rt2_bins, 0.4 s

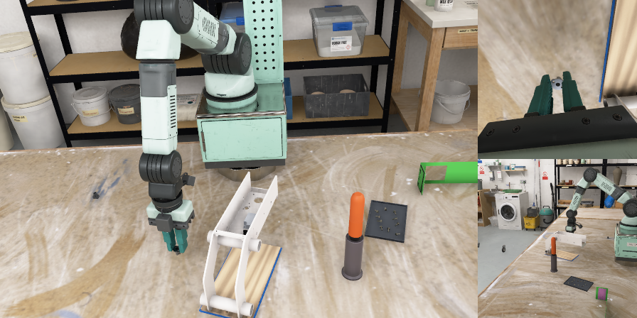R 443 -151 831, 2 1 -100, 23 97 1, 20. Camera 1247 88 1579, -84 -8 -54, -4 100 -8

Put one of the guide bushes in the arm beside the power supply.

0 119 166 187 134 120 203 255
